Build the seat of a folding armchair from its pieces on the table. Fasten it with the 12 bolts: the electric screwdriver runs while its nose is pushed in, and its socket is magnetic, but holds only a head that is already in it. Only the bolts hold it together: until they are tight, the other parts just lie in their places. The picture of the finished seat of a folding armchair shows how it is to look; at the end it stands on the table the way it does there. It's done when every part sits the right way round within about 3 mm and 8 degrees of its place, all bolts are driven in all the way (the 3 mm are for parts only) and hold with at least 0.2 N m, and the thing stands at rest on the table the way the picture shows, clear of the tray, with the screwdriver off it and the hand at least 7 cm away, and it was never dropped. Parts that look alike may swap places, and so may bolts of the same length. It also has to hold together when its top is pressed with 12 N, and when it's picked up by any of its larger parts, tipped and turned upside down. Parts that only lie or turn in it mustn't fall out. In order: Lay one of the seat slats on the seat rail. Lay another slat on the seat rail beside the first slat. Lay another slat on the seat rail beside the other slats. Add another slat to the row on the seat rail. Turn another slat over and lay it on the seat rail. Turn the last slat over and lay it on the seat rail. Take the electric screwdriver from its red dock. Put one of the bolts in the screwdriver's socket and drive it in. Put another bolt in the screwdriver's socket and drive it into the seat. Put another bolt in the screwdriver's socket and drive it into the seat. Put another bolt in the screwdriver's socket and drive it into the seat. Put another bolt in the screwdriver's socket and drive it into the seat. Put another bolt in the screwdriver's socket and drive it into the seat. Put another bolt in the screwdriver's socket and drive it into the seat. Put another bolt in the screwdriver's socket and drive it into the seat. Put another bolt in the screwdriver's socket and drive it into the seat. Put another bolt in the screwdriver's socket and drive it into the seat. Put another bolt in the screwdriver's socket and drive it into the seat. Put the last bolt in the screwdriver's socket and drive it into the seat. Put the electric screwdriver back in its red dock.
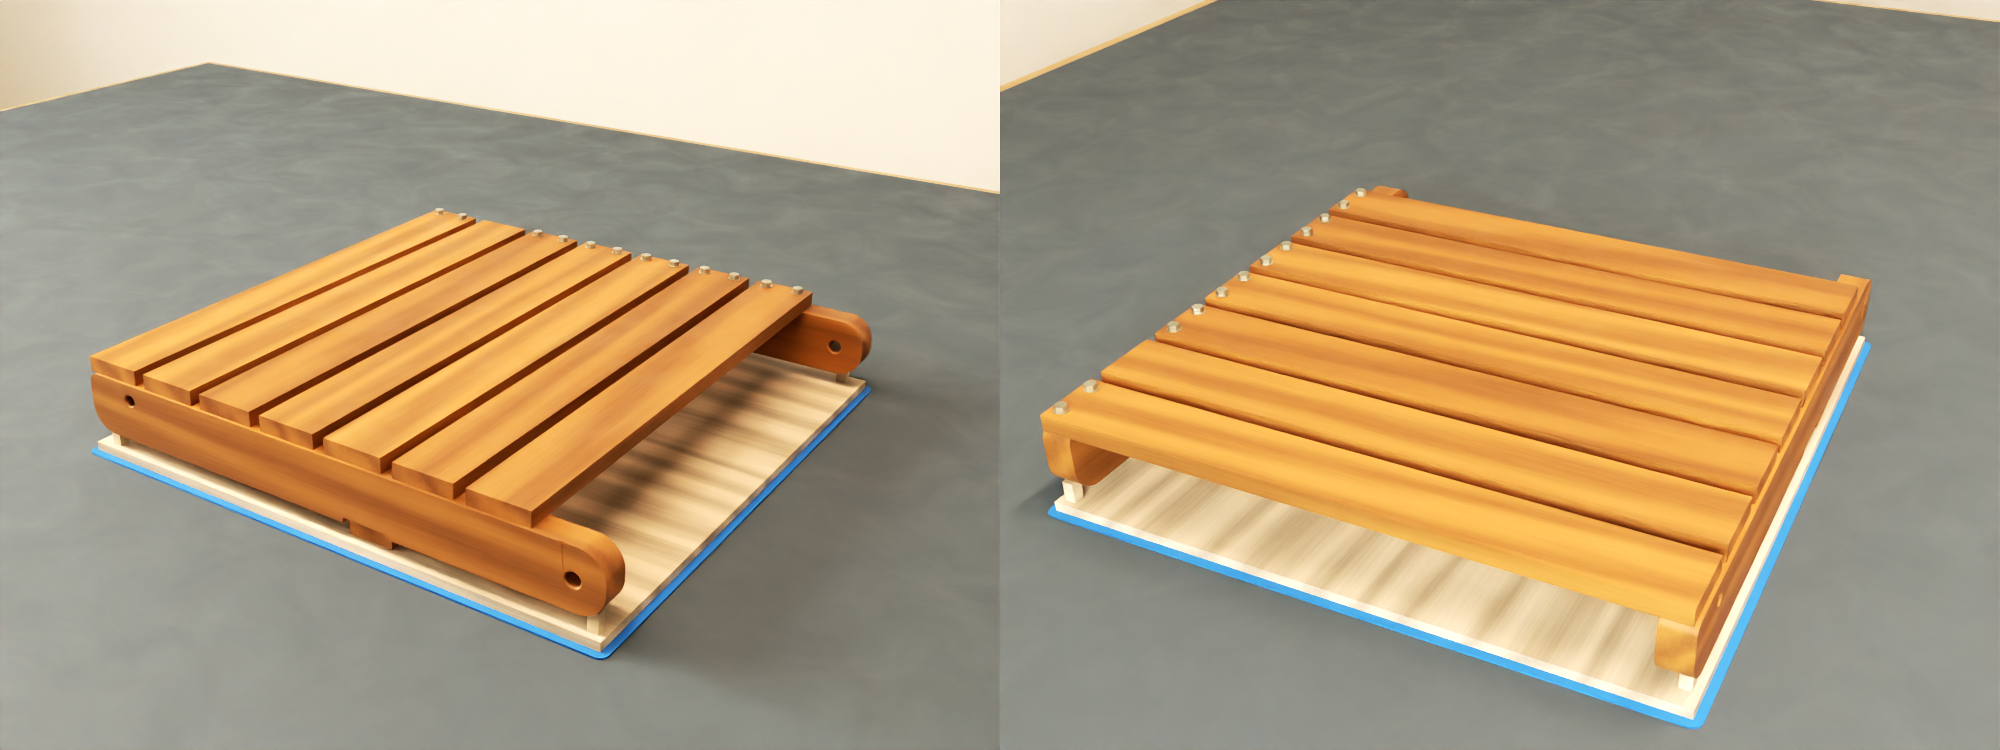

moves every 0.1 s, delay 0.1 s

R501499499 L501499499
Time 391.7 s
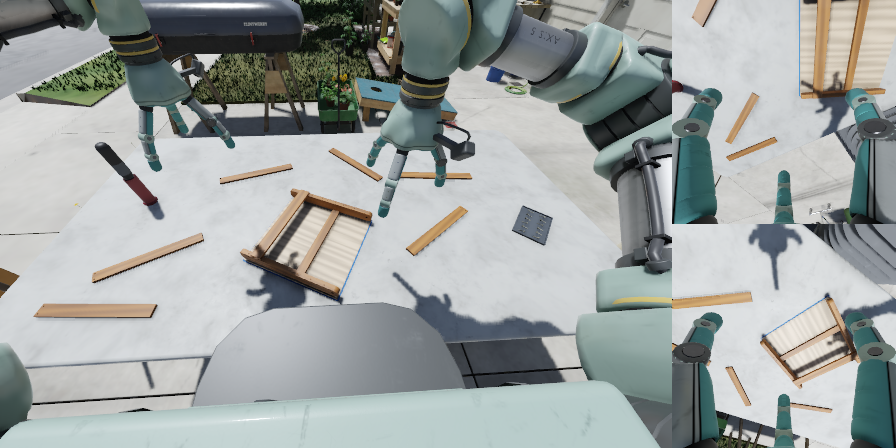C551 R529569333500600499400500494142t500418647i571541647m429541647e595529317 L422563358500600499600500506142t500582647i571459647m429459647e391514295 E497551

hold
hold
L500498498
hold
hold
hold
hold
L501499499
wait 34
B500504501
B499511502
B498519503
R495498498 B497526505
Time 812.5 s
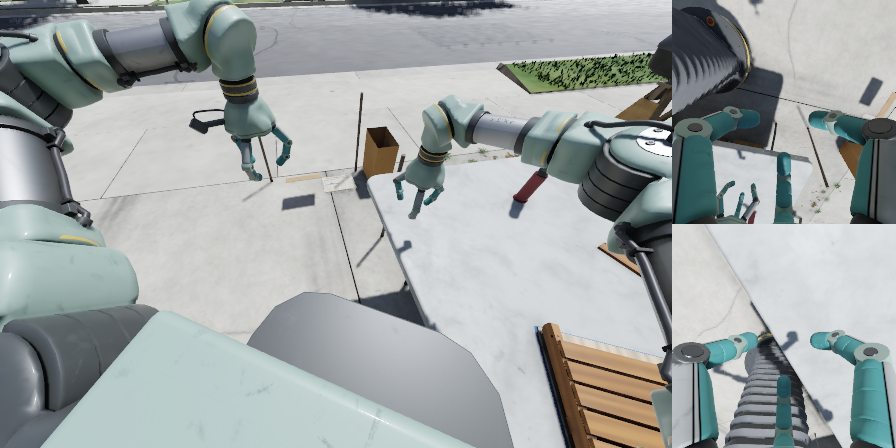C551 R554612360501600500570500428066t500459643i535521643m465520643e589538296 L459576357500600500418500557060t500538639i533481640m468481639e399526324 E520550

B526500568
B523500562
B520500553
B515500540
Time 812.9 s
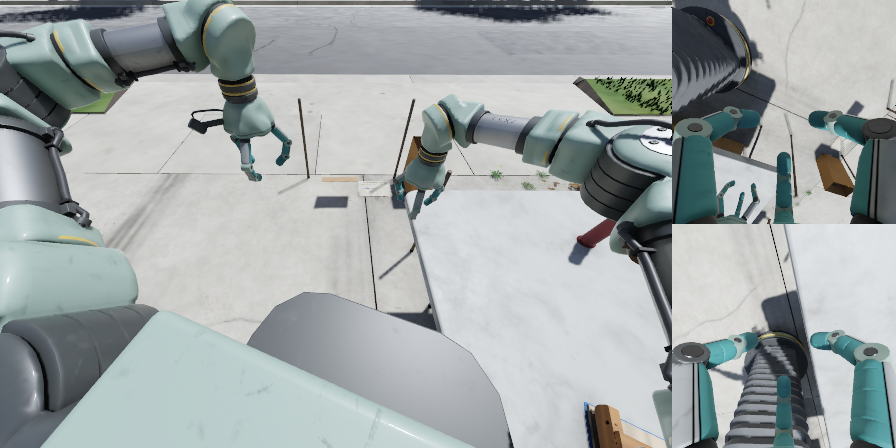C551 R554611359501600500570500428066t500459643i535521643m465520643e589538296 L458576356500600500418500557060t500538639i533481640m468481639e398526323 E520550

B509500524
hold
hold
hold
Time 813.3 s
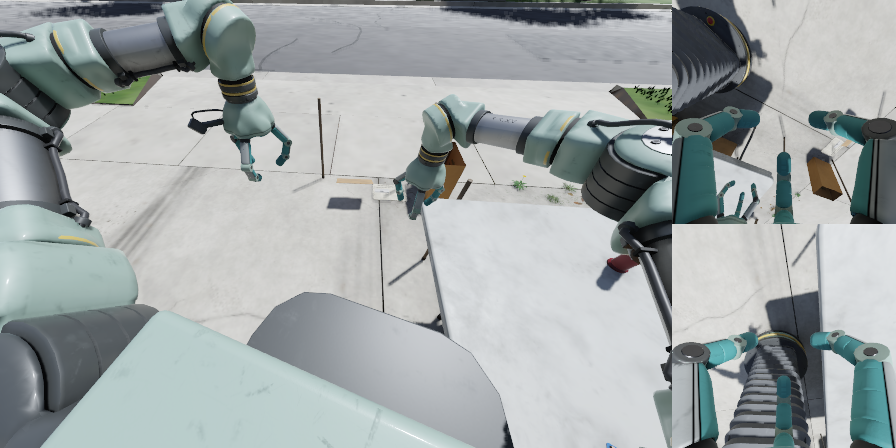C551 R555611359501600500570499428066t500459643i535521643m465520643e589538298 L459576356500600500418500557060t500538639i533481640m468481639e397526321 E520550

hold
hold
hold
hold
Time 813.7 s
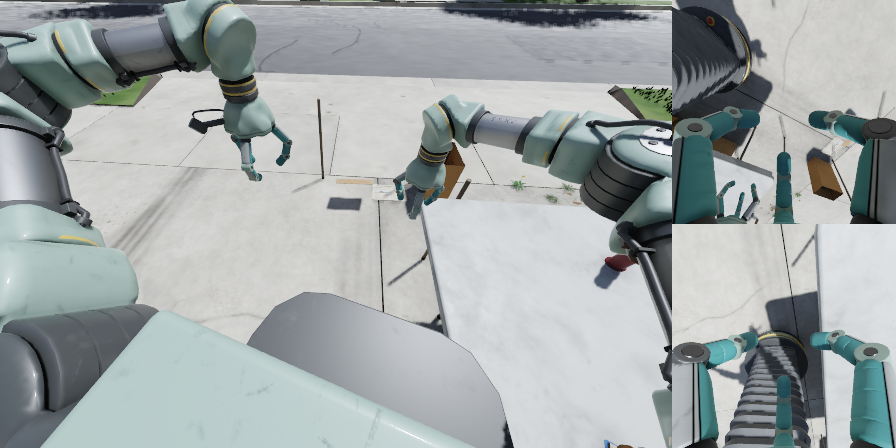C551 R555611360501600501570500428066t500459643i535521643m465520643e588538299 L459576357500600500418500557060t500538639i533481640m468481639e397526322 E520550

hold
hold
hold
hold
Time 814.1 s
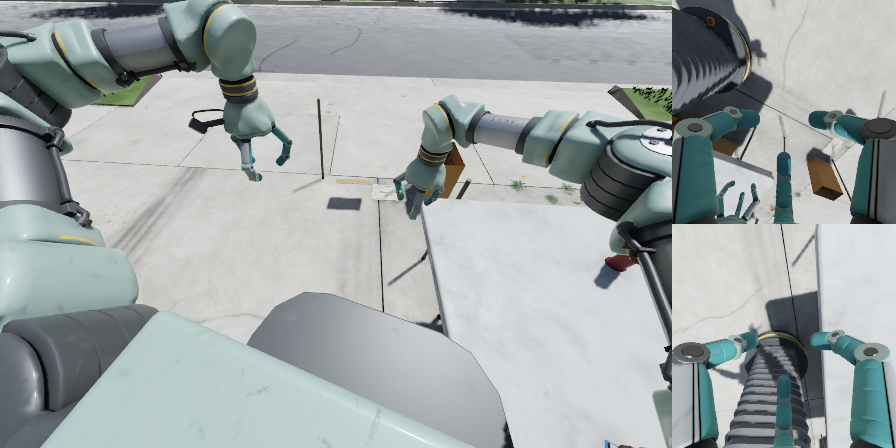C551 R555611360501600501570500428066t500459643i535521643m465520643e588538299 L459576357500600500418500557060t500538639i533481640m468481639e397526322 E520550

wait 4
E496500
E482500
E458500
E429500
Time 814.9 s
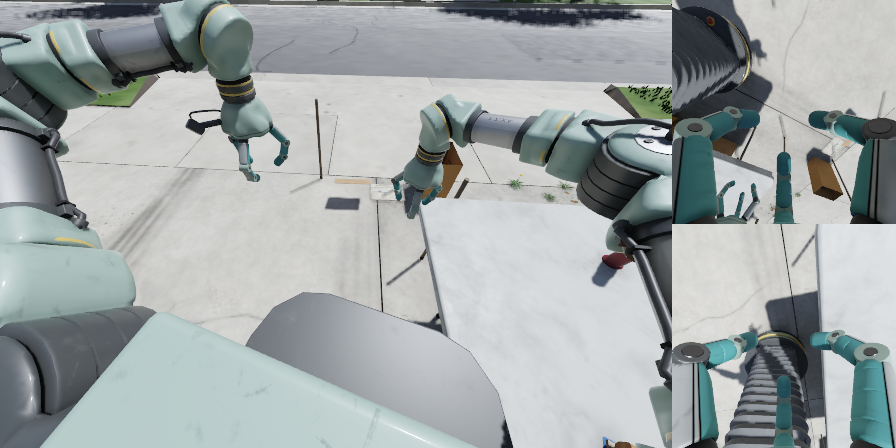C551 R552611361501600501571500430066t500459643i535521643m465520643e587538301 L456576356500600500417500555060t500538639i533481640m468481639e395526320 E519550

E400500
E374500
E354500
E340500
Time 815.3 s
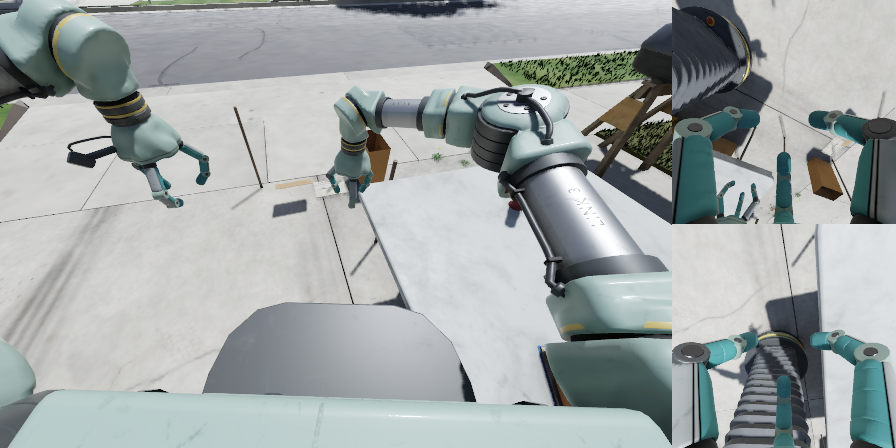C551 R501611371501600501592500461066t500459643i535521643m465520643e555538328 L413576331500600500402500521060t500538639i533481640m468481639e370526275 E497550

E333500
E332500
E339500
E353500
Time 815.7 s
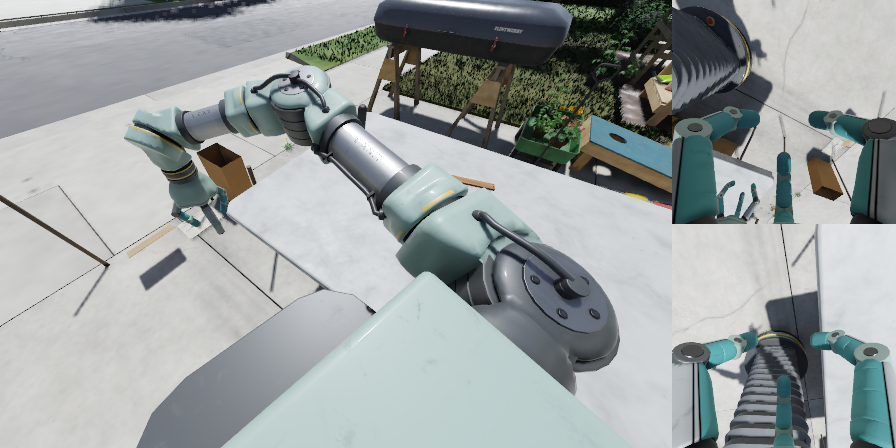C550 R410611338500600501596500530066t500459643i535521643m465520643e479538340 L369576251500600500412500452060t500538639i533481640m468481639e372526180 E457550

E373500
E398500
E428500
E458500
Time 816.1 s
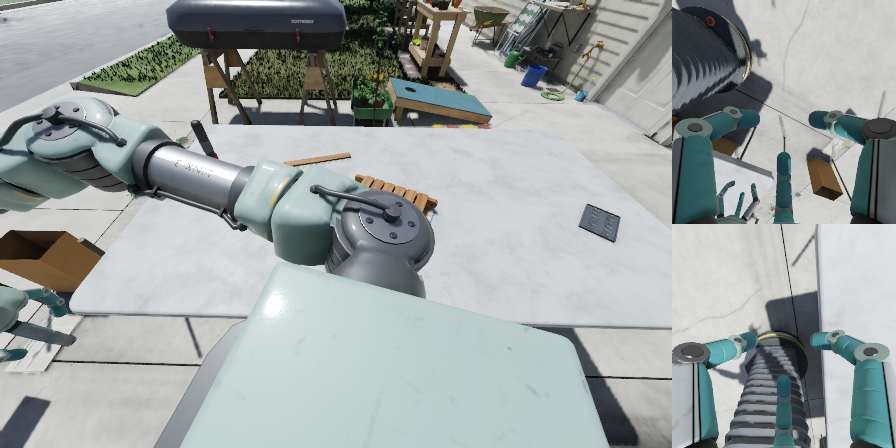C550 R368611277499600501567500574066t500459643i535521643m465520643e426538314 L377576181500600500449500414060t500538639i533481640m468481639e416526122 E426550

hold
hold
hold
hold
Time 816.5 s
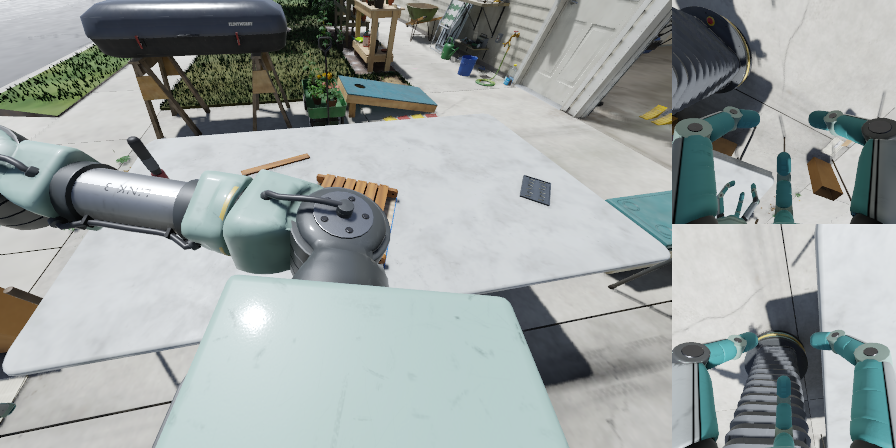C550 R362611250499600501551500586066t500459643i535521643m465520643e411538298 L389576158500600500467500406060t500538639i533481640m468481639e439526107 E415550

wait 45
R503499503500501500500t500499501i501500501m499501501
R505499510501503501500
R508499520502506501500t500496504i503502504m497502503
R511499535503510502500t500497503
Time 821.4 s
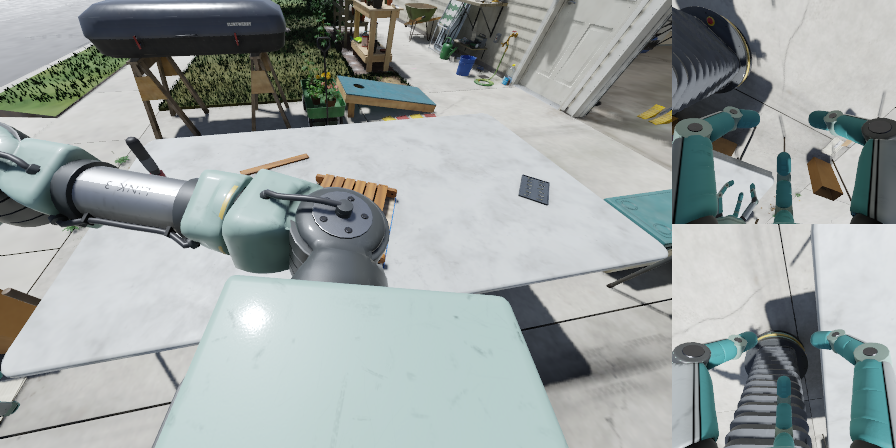C550 R362611252499600502553499585068t500458644i537521644m463521644e411538299 L390576158500600500467500406060t500538639i533481640m468481639e439526107 E415550

R515499545504514503500t500495502i504502502m496503502
R516500552505516504500
R518500553505517504500t500494500i505503500m495503500
R519500554505517504500t500496500
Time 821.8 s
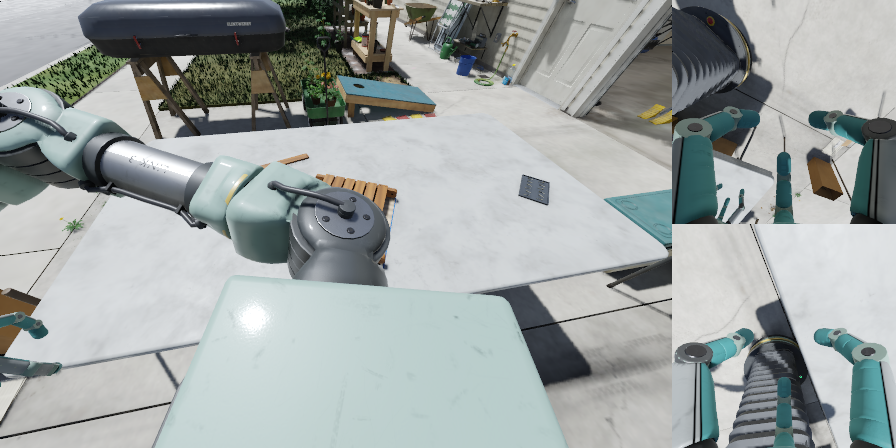C550 R367612269495600508568498573078t500453647i541523647m459524647e415535313 L390576158500600500467500406060t500538639i533481640m468481639e439526107 E415550

R520498555505517504500t500495500i505503500m495503500
R520498556504517504500t500496500i504502500m496502500
R520499557504517504500t500494500i505503500m495503500
R520499557504517505500i504502500m496502500
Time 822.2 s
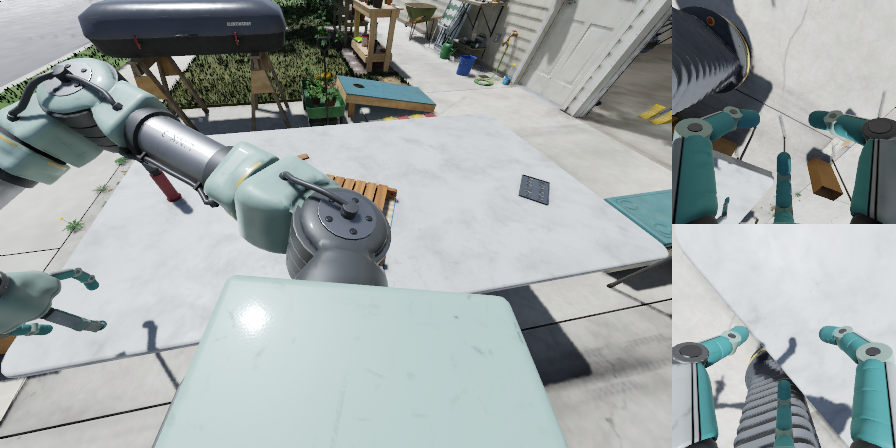C550 R374612290492599515583498556091t500447647i546527647m454527647e422533329 L390576158500600500467500406060t500538639i533481640m468481639e439526107 E415550

R520500556505517506500t500495500i505503500m495503500
R519500554505517506500t500496500i504502500m496502500
R518501553504517506500t500495500i505503500m495503500
R518501554504517506500t500495500i504502500m496502500
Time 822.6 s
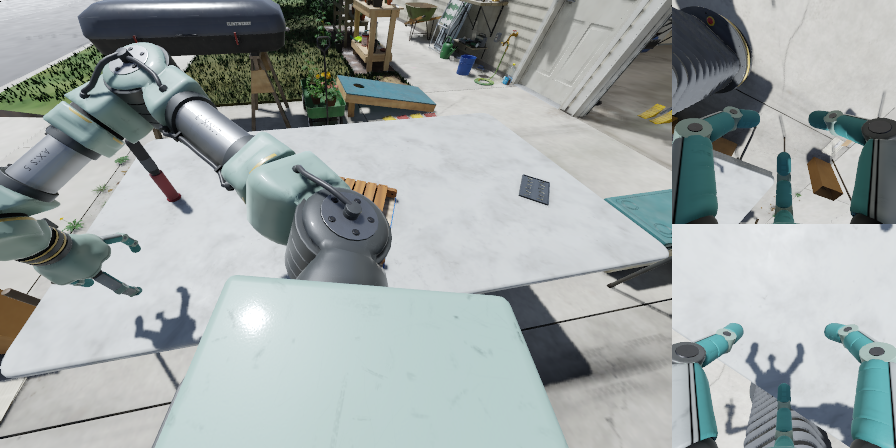C550 R381612311488597523593503536103t500441647i551530647m449530647e433532344 L389576158500600500467500406060t500538639i533481640m468481639e439526107 E415550

R518501555504517507500t500496500i504502500m496502500
R518500556504517508500t500496500i504502500m496502500
R519500556503516508500t500496500i504502500m496502500
R518499554503516508500t500495500i505503500m495503500
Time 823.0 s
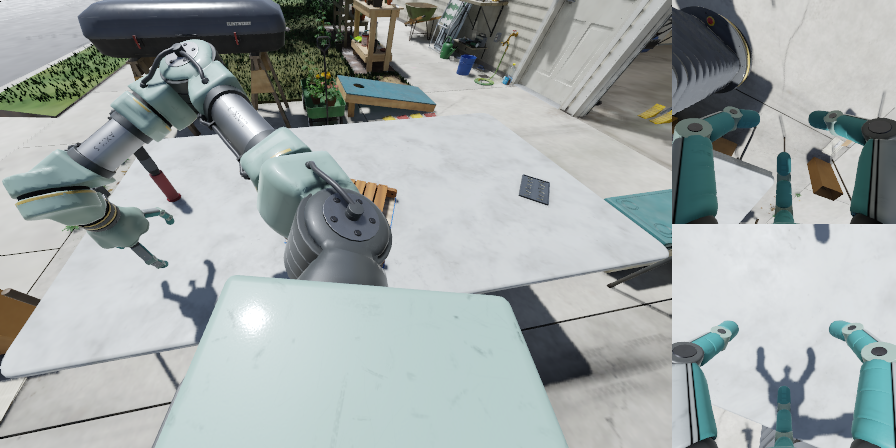C550 R388613332485594530598511515114t500435647i556532647m444532647e445533356 L389576158500600500467500406060t500538639i533481640m468481639e439526107 E415550

R517500553503516508500t500496500
R517500555503516508500t500495500i505503500m495503500
R518500557503516509500t500495500
R519500557503516509500t500494500i505503500m495503500
